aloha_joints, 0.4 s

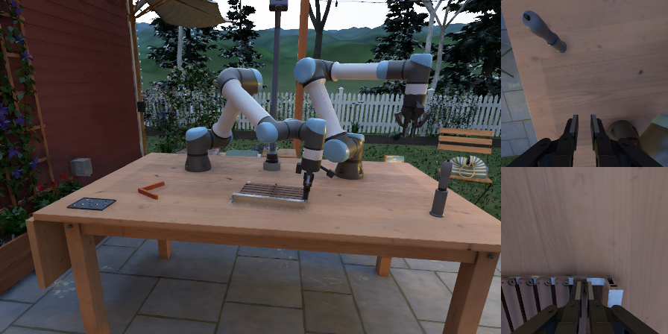R joints 44 41 77 115 93 141, 489 157 51, -1 -8 -100, 99 -12 0, 6. L joints -54 -28 119 91 90 -61, 338 573 290, -1 0 -100, -13 -99 0, 18. Camera 1563 51 470, -95 -11 -28, -11 99 1
[-0.938, -0.496, 2.081, 1.586, 1.572, -1.069, 0.21, 0.764, 0.721, 1.345, 2.000, 1.630, 2.457, 0.07]

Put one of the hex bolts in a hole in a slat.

[-0.938, -0.496, 2.081, 1.587, 1.572, -1.069, 0.21, 0.764, 0.728, 1.341, 1.998, 1.624, 2.455, 0.00]
